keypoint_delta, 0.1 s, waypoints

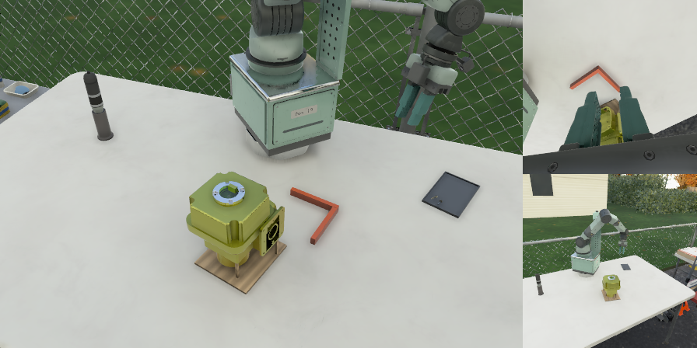R 317 545 841, -29 94 -17, 52 0 -85, 25. Camera 810, 0 65 76, 100 0 0

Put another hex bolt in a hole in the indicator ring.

R529508510500500503499500502
